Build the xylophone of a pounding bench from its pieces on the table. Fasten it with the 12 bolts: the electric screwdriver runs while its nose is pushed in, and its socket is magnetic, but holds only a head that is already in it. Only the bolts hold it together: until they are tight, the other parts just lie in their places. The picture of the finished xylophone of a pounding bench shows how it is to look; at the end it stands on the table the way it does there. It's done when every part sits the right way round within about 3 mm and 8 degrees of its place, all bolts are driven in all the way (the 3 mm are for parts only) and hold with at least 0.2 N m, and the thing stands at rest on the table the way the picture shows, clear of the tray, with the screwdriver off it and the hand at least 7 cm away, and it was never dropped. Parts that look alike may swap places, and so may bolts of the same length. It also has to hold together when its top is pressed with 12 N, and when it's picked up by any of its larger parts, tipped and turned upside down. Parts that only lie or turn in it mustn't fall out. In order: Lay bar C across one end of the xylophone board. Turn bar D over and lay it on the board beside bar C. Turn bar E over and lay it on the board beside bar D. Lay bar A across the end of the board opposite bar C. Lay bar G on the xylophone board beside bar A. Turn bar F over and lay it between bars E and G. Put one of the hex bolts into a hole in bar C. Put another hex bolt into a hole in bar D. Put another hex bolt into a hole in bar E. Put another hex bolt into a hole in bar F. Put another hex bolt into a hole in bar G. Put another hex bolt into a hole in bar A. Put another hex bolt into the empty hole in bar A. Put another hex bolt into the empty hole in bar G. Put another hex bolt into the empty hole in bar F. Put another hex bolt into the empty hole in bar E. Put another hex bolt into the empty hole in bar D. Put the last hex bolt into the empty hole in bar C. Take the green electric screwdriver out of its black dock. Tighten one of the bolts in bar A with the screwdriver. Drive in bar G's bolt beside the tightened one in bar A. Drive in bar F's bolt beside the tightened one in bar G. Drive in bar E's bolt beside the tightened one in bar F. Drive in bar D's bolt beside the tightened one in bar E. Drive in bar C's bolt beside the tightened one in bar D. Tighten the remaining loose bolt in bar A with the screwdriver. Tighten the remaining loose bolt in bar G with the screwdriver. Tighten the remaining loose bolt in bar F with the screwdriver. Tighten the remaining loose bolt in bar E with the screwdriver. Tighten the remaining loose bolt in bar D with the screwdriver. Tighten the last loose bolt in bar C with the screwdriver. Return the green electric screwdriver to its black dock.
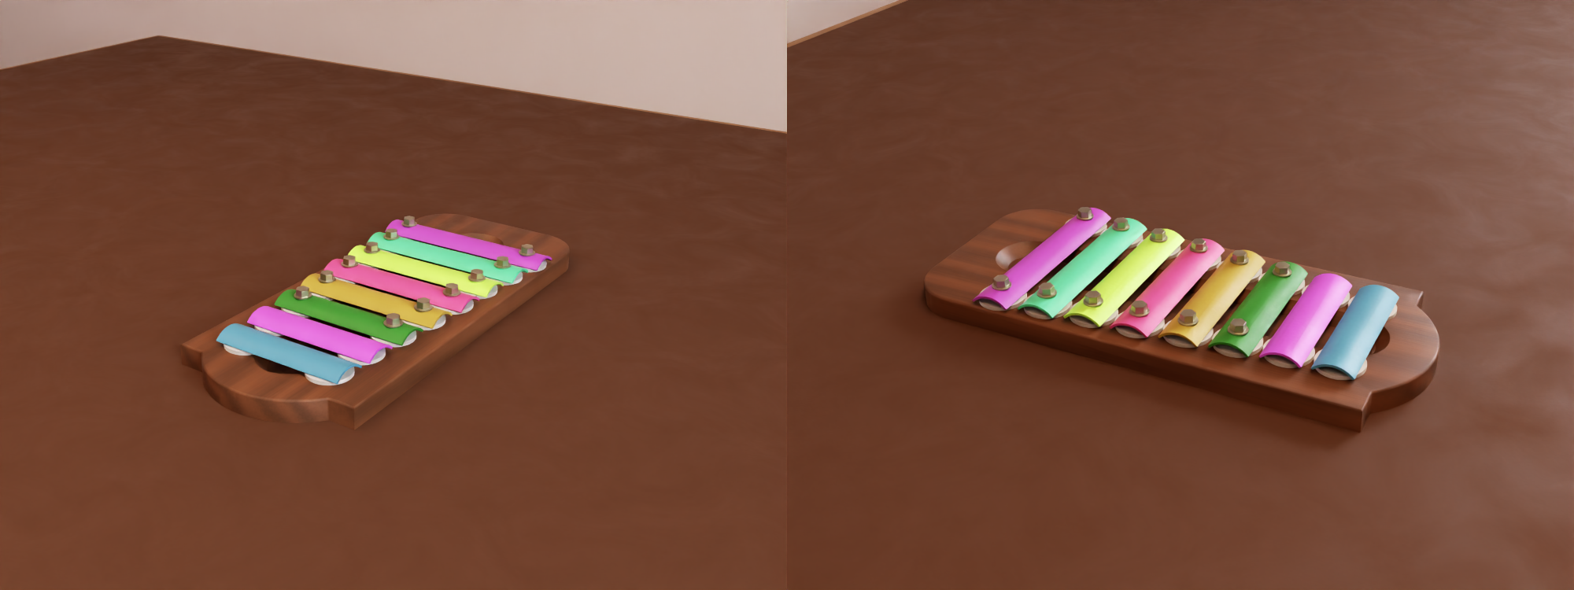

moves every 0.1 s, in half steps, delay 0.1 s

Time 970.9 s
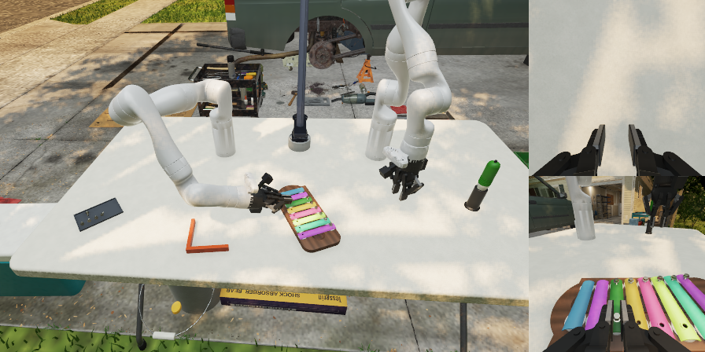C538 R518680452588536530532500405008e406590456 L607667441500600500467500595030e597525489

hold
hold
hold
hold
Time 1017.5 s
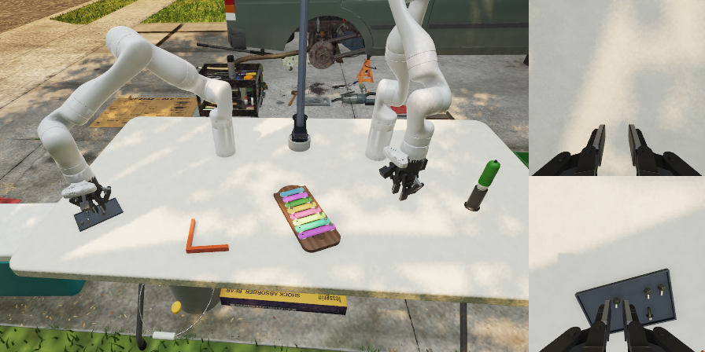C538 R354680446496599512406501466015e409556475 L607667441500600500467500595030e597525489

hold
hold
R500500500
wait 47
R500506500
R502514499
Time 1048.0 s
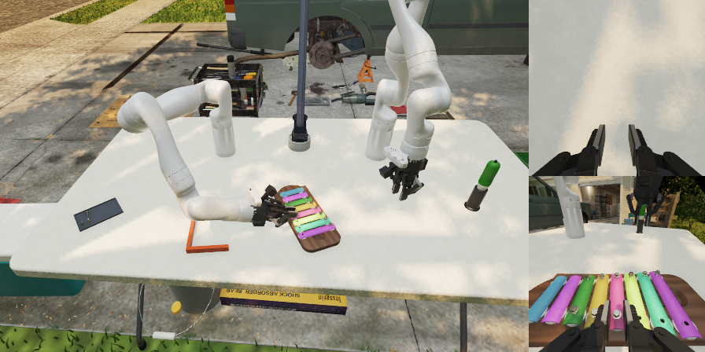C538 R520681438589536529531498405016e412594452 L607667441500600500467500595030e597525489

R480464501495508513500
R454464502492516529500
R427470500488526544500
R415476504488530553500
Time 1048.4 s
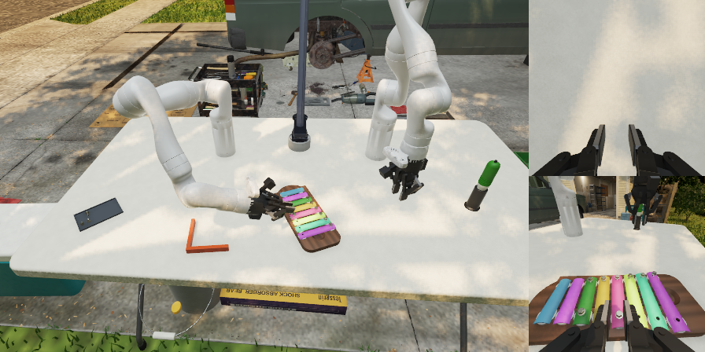C538 R516676438586545523526499404016e411580458 L607667441500600500467500595030e597525489

R407482506492532557500
R409486509495532558503
R419488507498528555500
R427490505501526548500
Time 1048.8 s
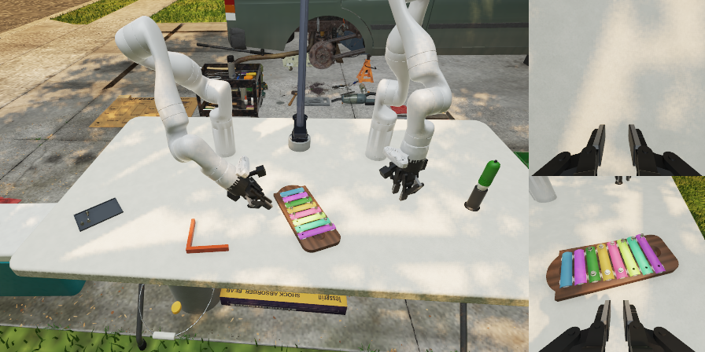C538 R498672439565576502504499400016e421547477 L607667441500600500467500595030e597525489

R431494505502524546500
R436498507504522540496
R442500504505520538500
R440500505507522537500
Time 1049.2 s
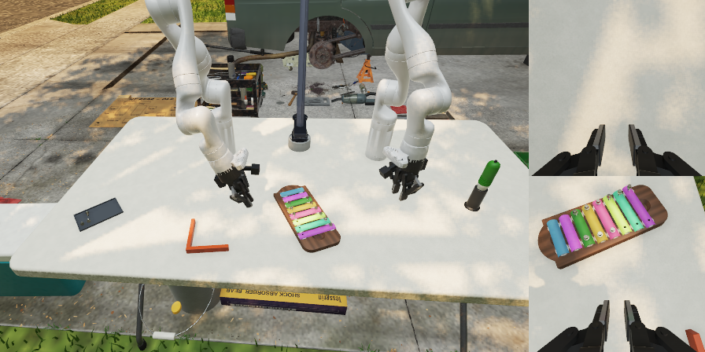C538 R484671441540591494489499401019e440532489 L607667441500600500467500595030e597525490

R440498505509526536506
R433500504511532532500
R428500504512538530500e568500502
R420502506512548525500
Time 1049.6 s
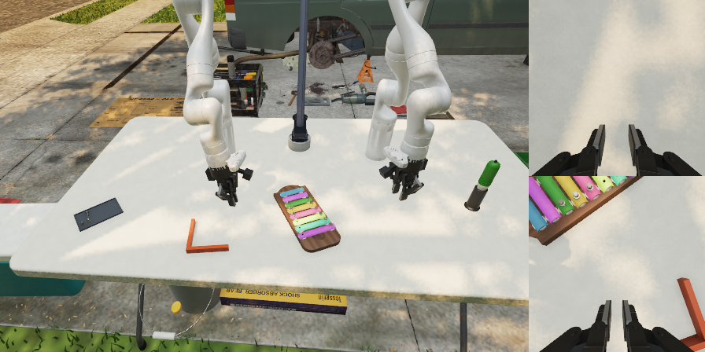C538 R471670441517598494471499404014e455528494 L607667441500600500467500595030e597525490

R417502507511558519500
R413504509508564512500
R419502508504566505500
R419502508504566503500
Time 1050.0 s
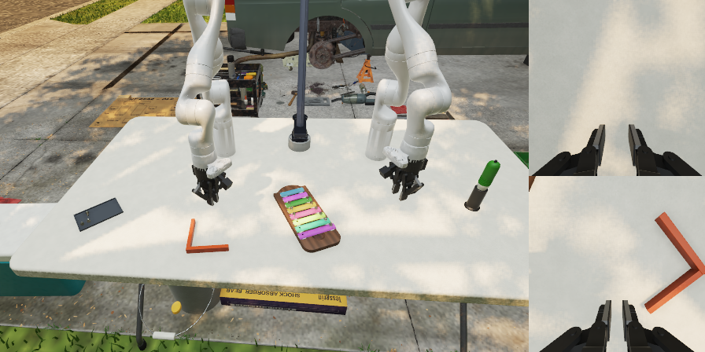C538 R452670443500600500433500426014e461529493 L607667441500600500467500595030e597525490

R419500507504566503500
R420500506504566503500
R419500507501566502500e489512481
R419502508503564501500
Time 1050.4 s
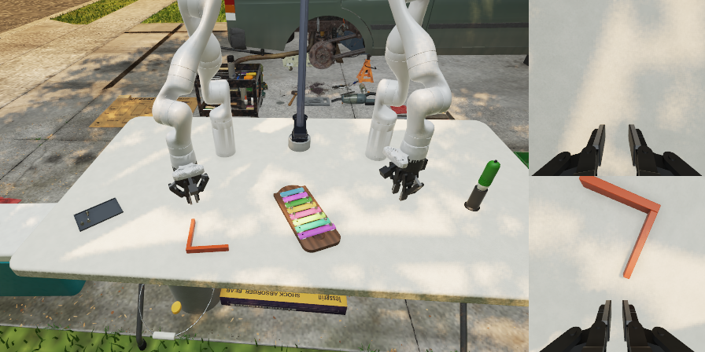C538 R435670444499600502406500466014e458531490 L607667441500600500467500595030e597525490

R419502508503566501500
R419502507503566501500
R419502508503566501500
R419500508502566499500
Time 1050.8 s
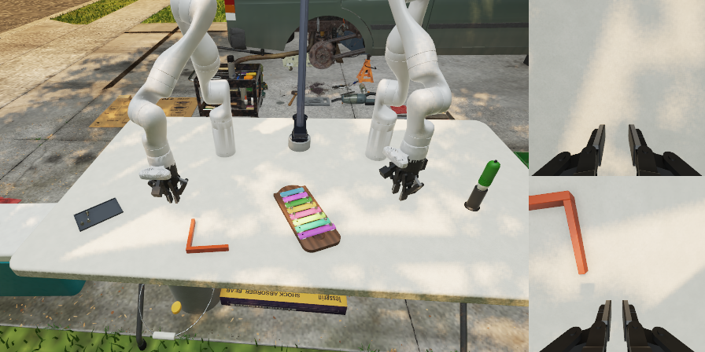C538 R418671446500600504401500513014e454534485 L607667441500600500467500595030e597525490

R420502510502566499500
R419500507502564499500
R421500508504564498500
R419498507501566497500e462532468
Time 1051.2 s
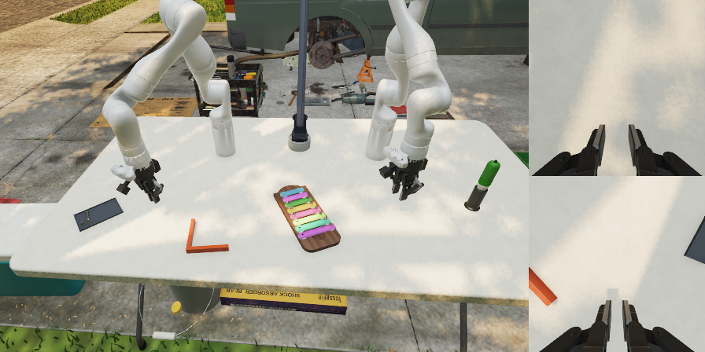C538 R402671448503600505418500558014e447539479 L607667441500600500467500595030e597525490

R420500506501566497500
R420500506501566497500
R421502508501566497500
R419504508501566497500
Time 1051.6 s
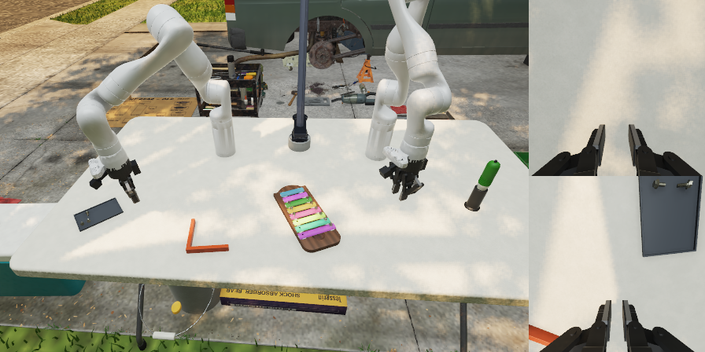C538 R385670449507600504455500589014e438546472 L607667441500600500467500595030e597525490

R420508506501564497500
R419512507499566498500
R419512507499566498500
R419516507499566498500
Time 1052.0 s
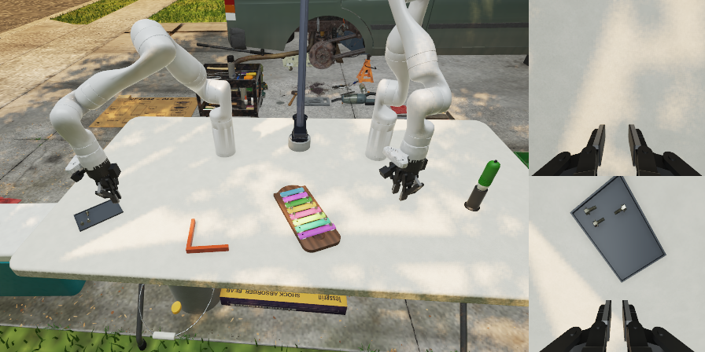C538 R368672450510600500502500600014e426553469 L607667441500600500467500595030e597525490

R420518506499564498500
R419522507499566498500e440548492
R420522506497564499500
R426524508497560499500
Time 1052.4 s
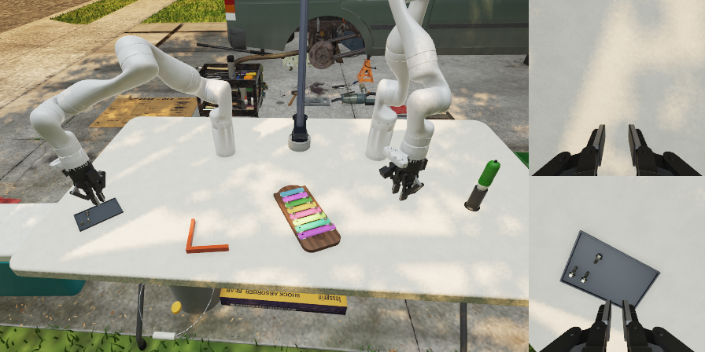C538 R351675452510599495548499588014e413563466 L607667441500600500467500595030e597525490

R436522507497552499500
R454518502497538499500
R470510502498524501500
R485504501498512501500
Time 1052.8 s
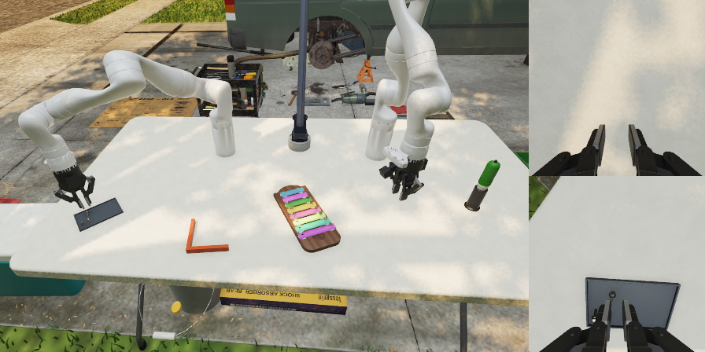C538 R338680453509599490577499564014e403571467 L607667441500600500467500595030e597525489

hold
hold
hold
hold
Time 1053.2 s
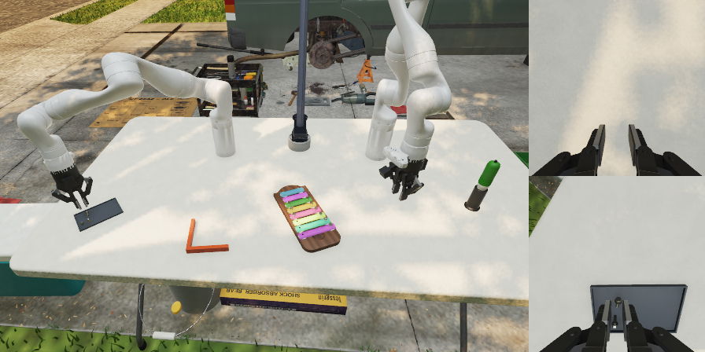C538 R336681453508599489580500559014e402571467 L607667441500600500467500595030e597525489

hold
hold
R500500500
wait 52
R500508500
R500516500
R503522501502502499500
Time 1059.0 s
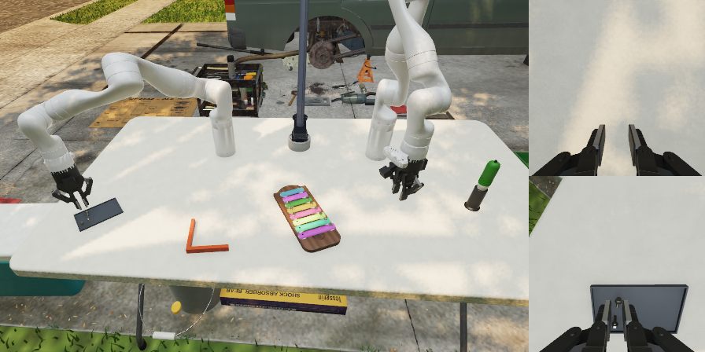C538 R336681453508599489580500560014e402571467 L607667441500600500467500595030e597525489

R501518502e500514491
R500514500500502500500
R500510500
R500508500
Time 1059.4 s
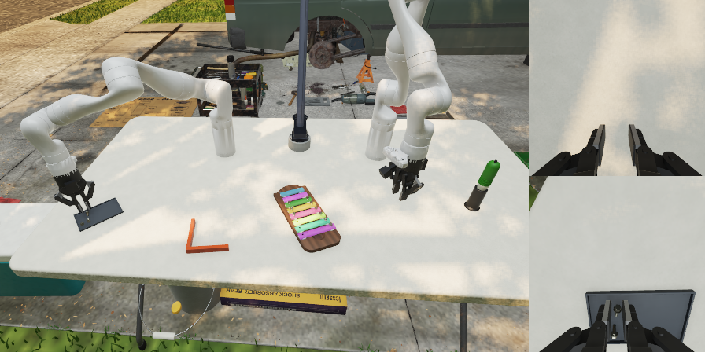C538 R336685453508599490581500559014e402574466 L607667441500600500467500595030e597525489

R500506500
R500506500
R500506500
R500508500
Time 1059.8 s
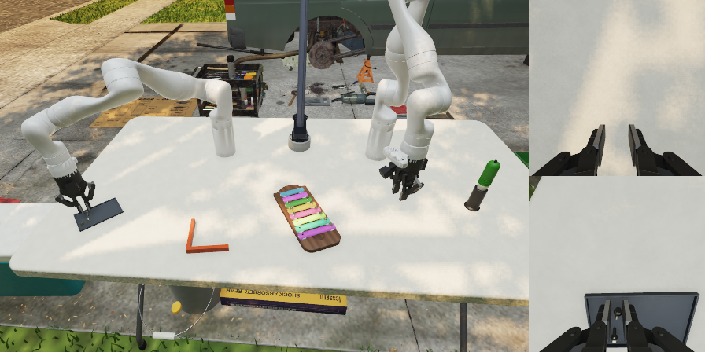C538 R336686453508599489581500558014e401575466 L607667441500600500467500595030e597525489

R500508500
hold
R500502500500500500493
hold
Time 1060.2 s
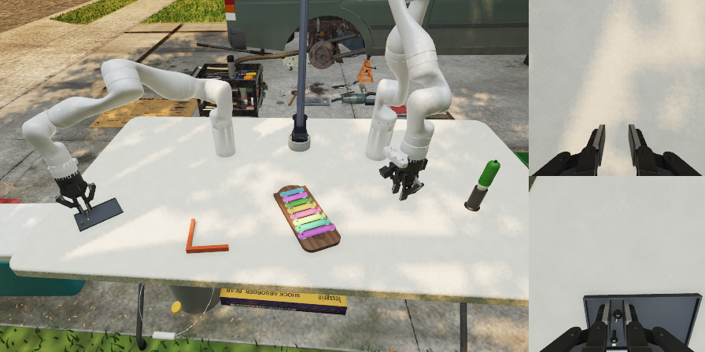C538 R336687453508599489581500558014e401575465 L607667441500600500467500595030e597525489

hold
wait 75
R500492500
R503478501500498500500
R519460497501484502500
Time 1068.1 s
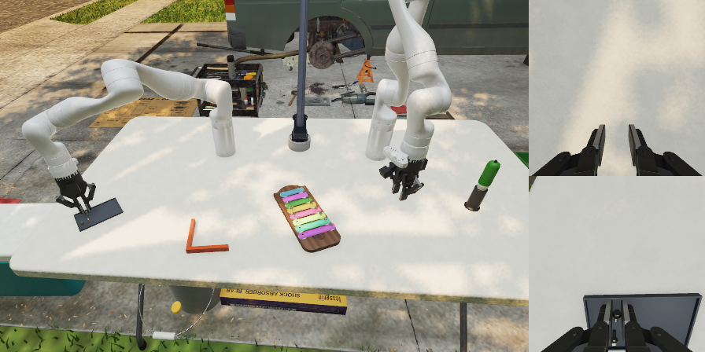C538 R336687453508599489581500559011e401575465 L607667441500600500467500595030e597525489

R542454495501466502500
R564460491501448502500
R574464492503438501500e556456497
R581468492503434501500
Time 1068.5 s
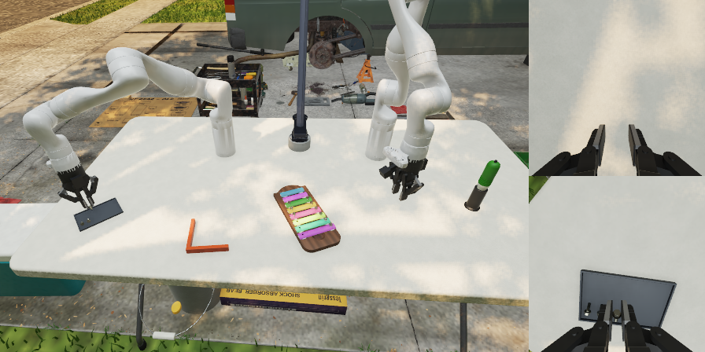C538 R343679452509599491566501575011e408567467 L607667441500600500467500595030e597525489

R581472492503434501500
R578478491503434501500
R580482490503434501500
R581486489501434502500
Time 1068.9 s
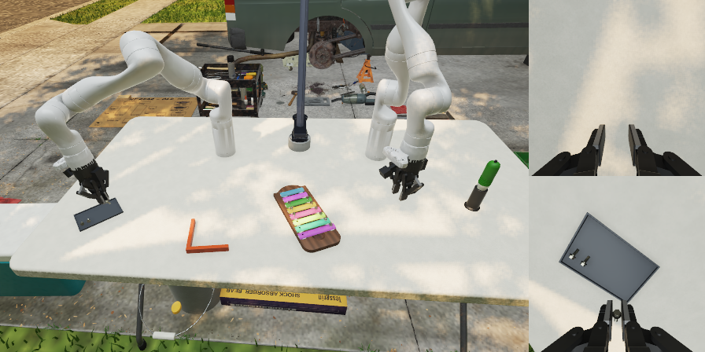C538 R360673451510599497524500597011e421557467 L607667441500600500467500595030e597525489

R580492490501434502500e563466509
R579496488501434502500
R579498488501434502500
R577498489499434503500
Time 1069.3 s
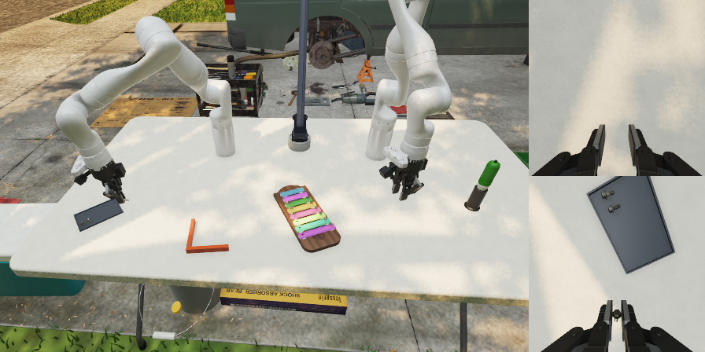C538 R377671448509600503475500597011e433550470 L607667441500600500467500595030e597525489

R578500491499434503500
R578498491499436503500
R580498490499436503500
R580498490499434503500e548474525
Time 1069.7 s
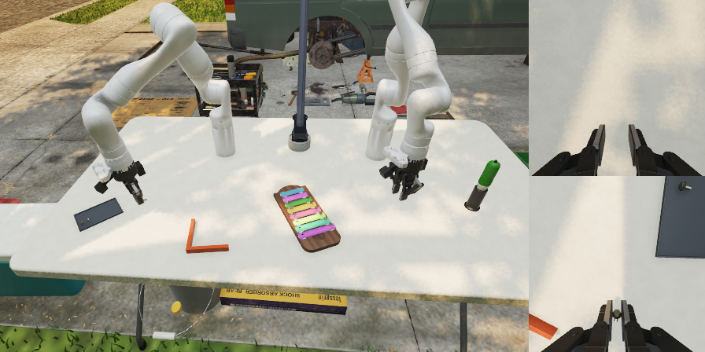C538 R391671447505600505438499578011e443543474 L607667441500600500467500595030e597525489

R580500490498434501500
R578500491498434501500
R578500491498434501500
R581500489498434501500
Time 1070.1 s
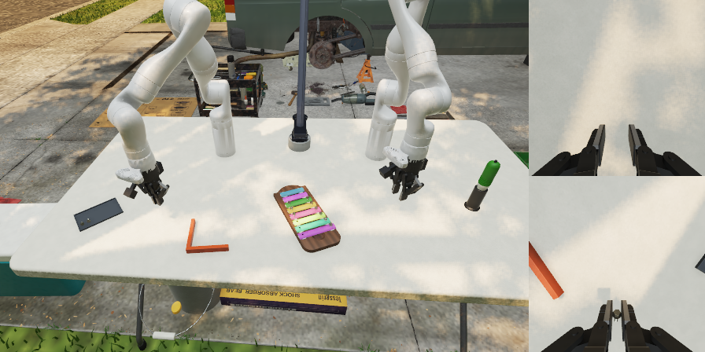C538 R410671444501600505406499535011e452538480 L607667441500600500467500595030e597525489

R579500488496436500500
R579500488497436499500e529484523
R579498488497434499500
R581500489497434499500
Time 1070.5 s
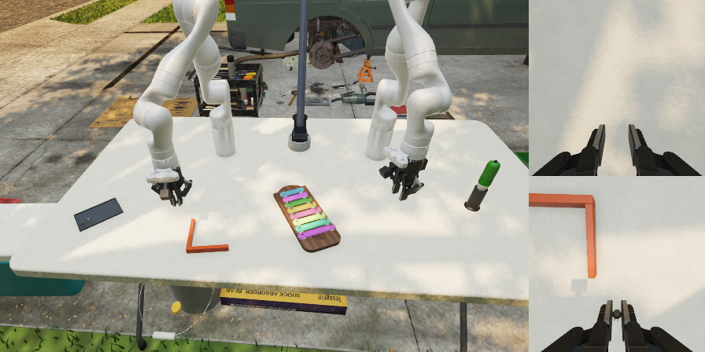C538 R426671442498600503401499487011e458534485 L607667441500600500467500595030e597525489

R579498488497436499500
R577500489497436499500
R578500491497434499500
R578500491496434497500
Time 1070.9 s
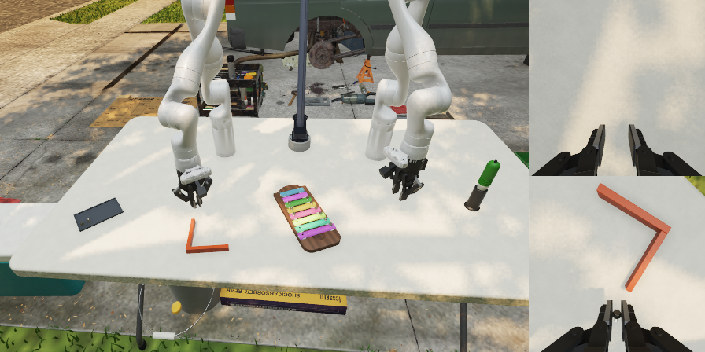C538 R443671440498600500418498443011e461532489 L607667441500600500467500595030e597525489

R581498489498434496500
R583500488497436495500
R585502487495438489500
R581502489491446482500e476498501
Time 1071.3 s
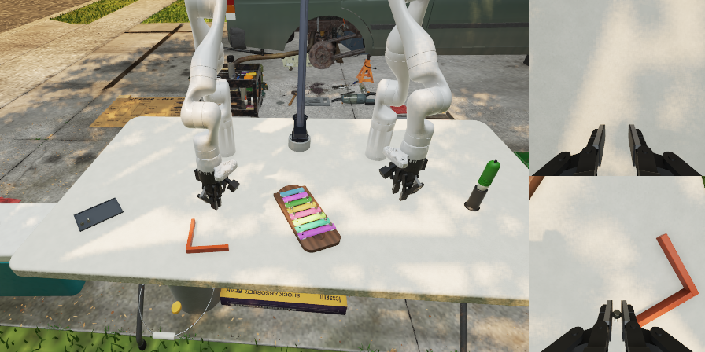C538 R460670437500600498454498411011e463531491 L607667441500600500467500595030e597525489

R573498491489456474500
R570498492489464470500
R564500493491472464500
R561502492495478462500
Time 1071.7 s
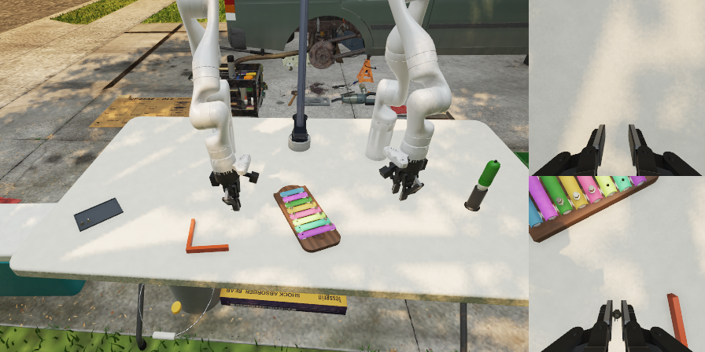C538 R476670435517598493487496401011e456531490 L607667441500600500467500595030e597525489

R558500491494480461500
R564500491497478457500
R567502492499478452500
R573504491501478448500e391586433
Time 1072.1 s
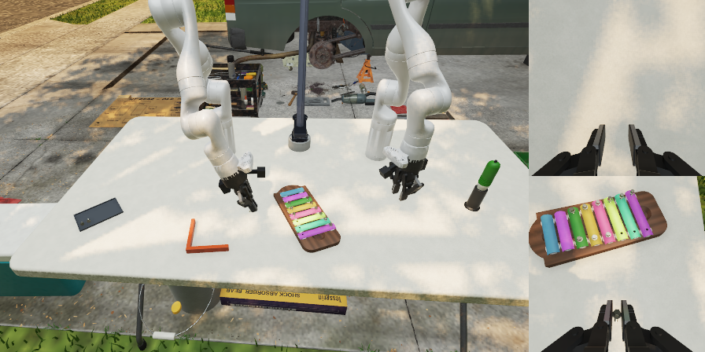C538 R490671434543590495503493400011e438536483 L607667441500600500467500595030e597525489

R582506491503476443500
R587506491508474440500
R587508491513474440500
R581512489515476444500
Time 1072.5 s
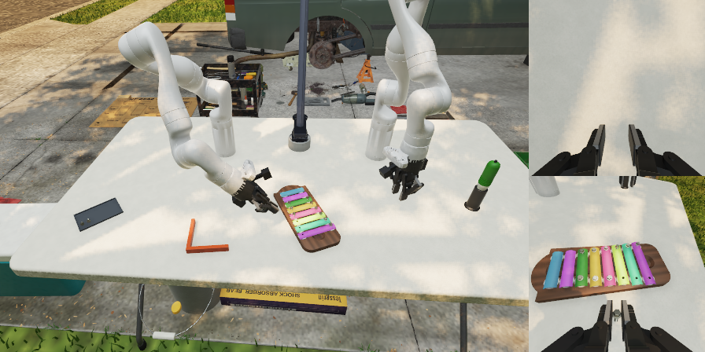C538 R507671433573568508519491402011e419557468 L607667441500600500467500595030e597525489

R573518491518478451500
R551526495515486466500
R527530500507494483500
R506526499
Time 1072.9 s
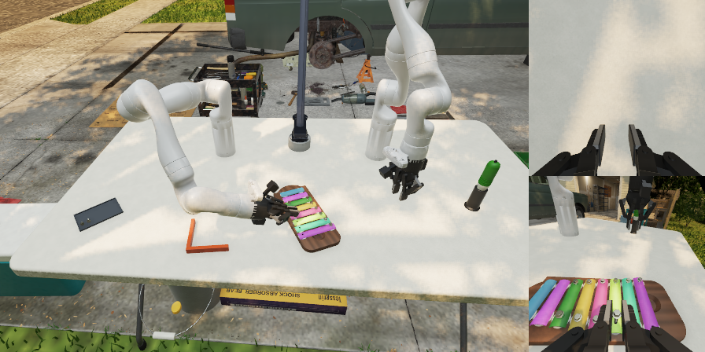C538 R522675431588539526531493405011e414588453 L607667441500600500467500595030e597525490

R500516500502500499500
hold
hold
R500502500
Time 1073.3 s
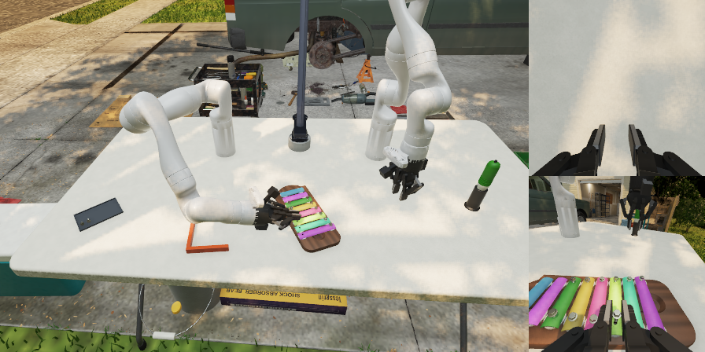C538 R523678431589537527531493405011e414594451 L607667441500600500467500595030e597525489

hold
hold
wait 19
R498502501499500498500
R498504501501500497500
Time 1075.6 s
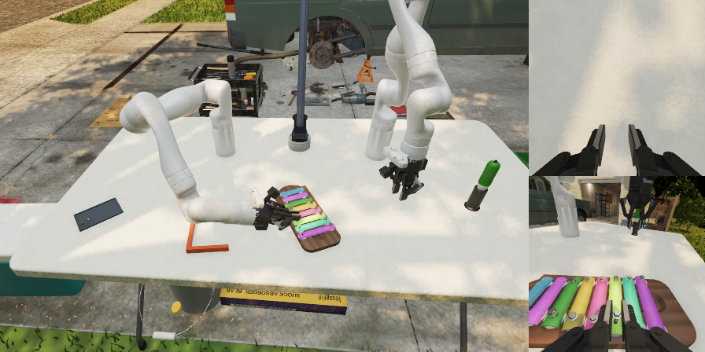C538 R523678431589537527531493405011e414594451 L607667441500600500467500595030e597525489

hold
R500502500
R500502500
hold
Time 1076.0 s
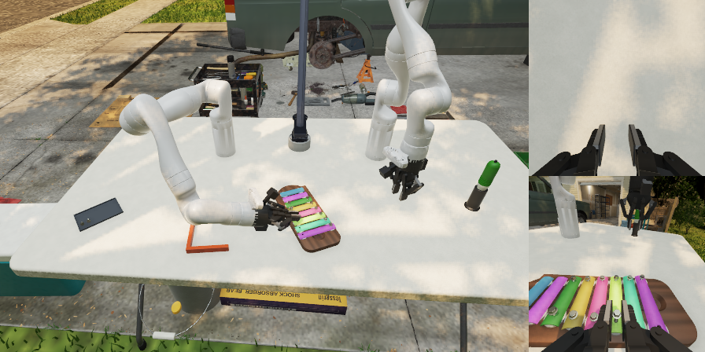C538 R522679431589536527531493405011e413595451 L607667441500600500467500595030e597525489

R500504500
R500504500
R500504500
hold
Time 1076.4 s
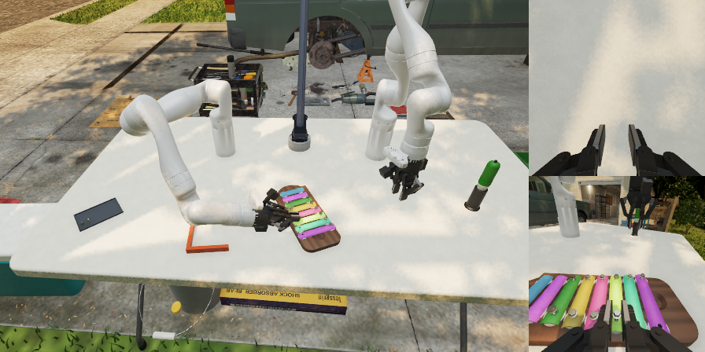C538 R522680431589536527531493405011e413596451 L607667441500600500467500595030e597525489

R500502500
hold
hold
hold
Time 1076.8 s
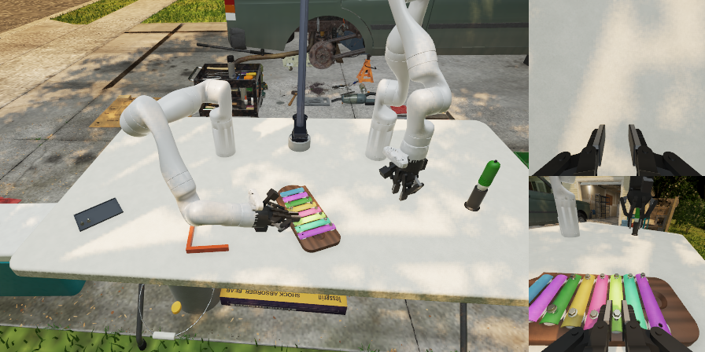C538 R522680431589536527531493405011e413596451 L607667441500600500467500595030e597525489

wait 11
R500502500
R500504500
R500506500
R500506500
Re507498496
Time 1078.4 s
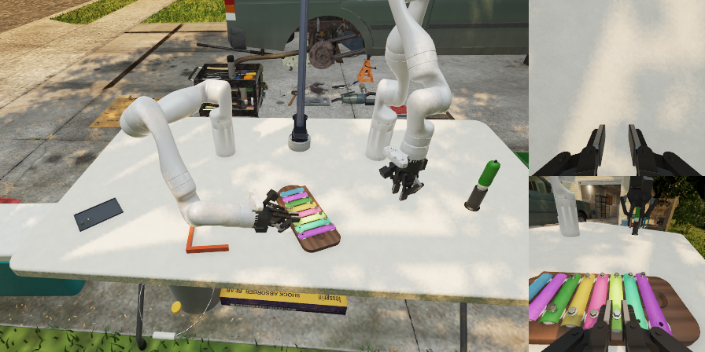C538 R522681431589536527531493405011e414597451 L607667441500600500467500595030e597525489

R500504500
hold
R500502500
hold
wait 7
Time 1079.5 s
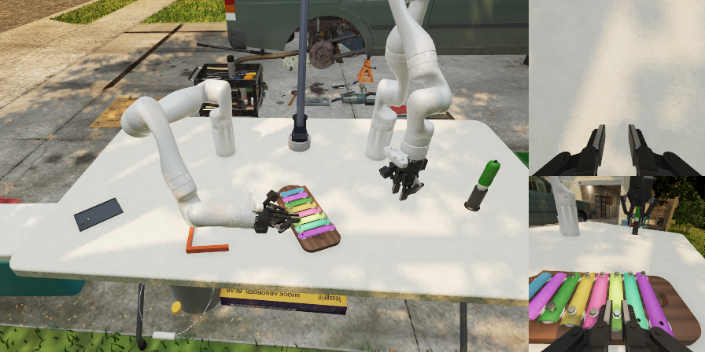C538 R522681431590535527531493405011e414597450 L607667441500600500467500595030e597525489

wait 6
R500502500500500500515
R500502500500500500505
hold
hold
R500498500
hold
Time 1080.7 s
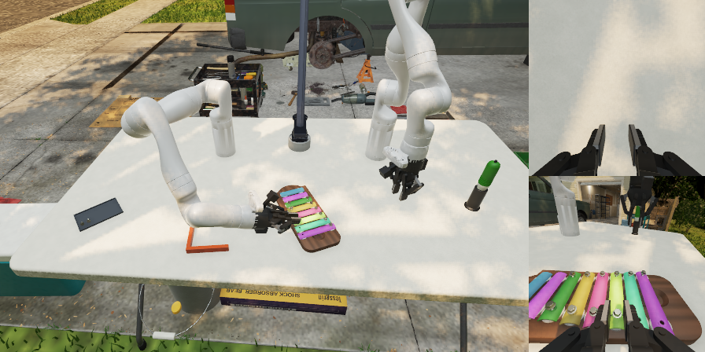C538 R522682431590535527531493405016e414597450 L607667441500600500467500595030e597525489

hold
hold
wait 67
R500494500
R500482500
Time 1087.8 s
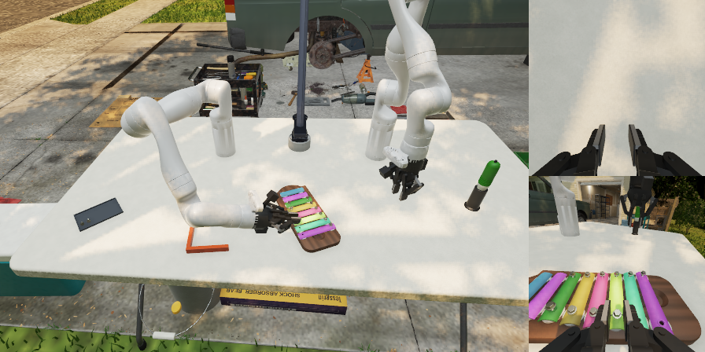C538 R522681431590535527531493405016e414597450 L607667441500600500467500595030e597525489

R487470500497502504500
R458464501495504512500
R429464501492508520500
R410468502490512525500
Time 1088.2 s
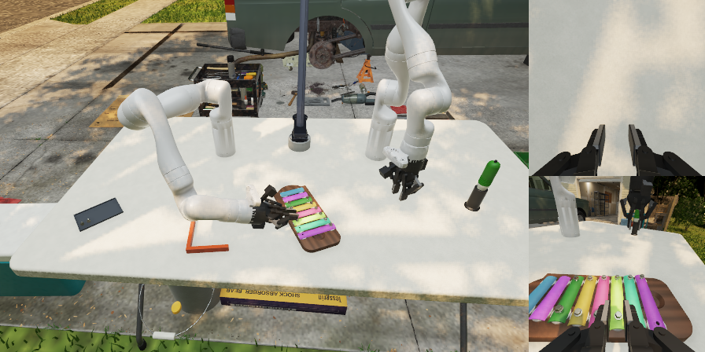C538 R520677431589537526531493405016e412589453 L607667441500600500467500595030e597525489

R400476505490514529500
R394480503491514531500
R395484505492512533500
R393492504492514533500e514408564
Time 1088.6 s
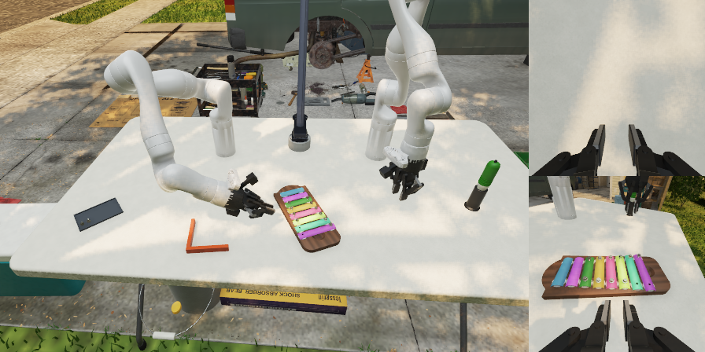C538 R499671432581557514523491403016e407567467 L607667441500600500467500595030e597525489

R393496504494514532503
R390500503496514533500
R390500503497514535496
R393500504499514534500
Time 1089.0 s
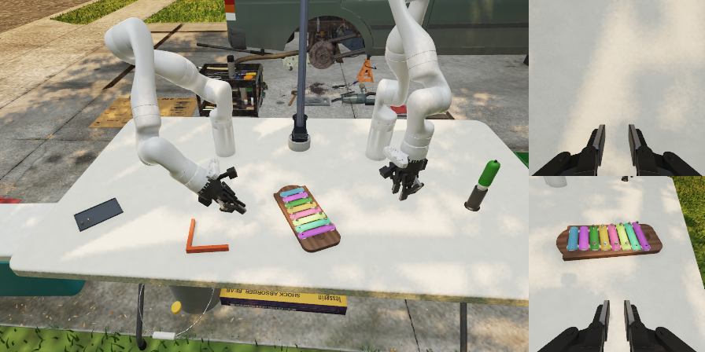C538 R479670432568573504516491402019e409550480 L607667441500600500467500595030e597525489

R393502504499516534500
R391504505501516533506
R391502505502516535500
R391502505504516536500
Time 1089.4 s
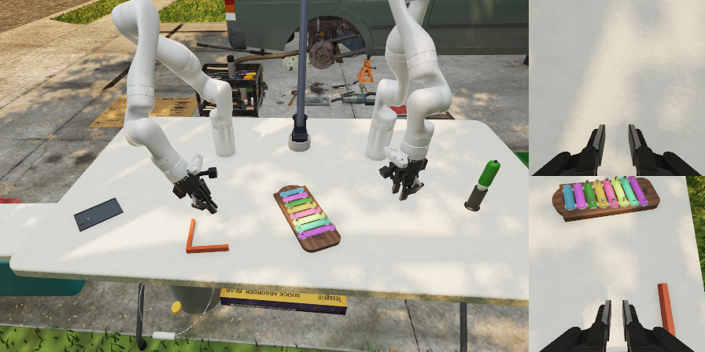C538 R456670433549587496506492401014e415540489 L607667441500600500467500595030e597525489

R394502506504516536500
R391502505506516535500e545482500
R393500504505516533500
R393500504508516534500
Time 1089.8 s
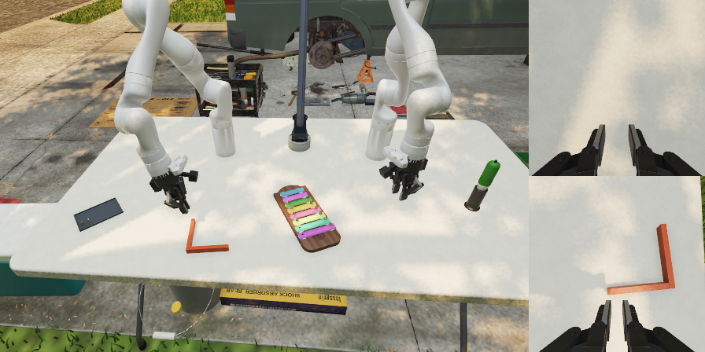C538 R430671435523597494494495400015e422535492 L607667441500600500467500595030e597525490

R393500504509518531500
R393502504509522527500
R391504505509526522500
R394502503507528519500
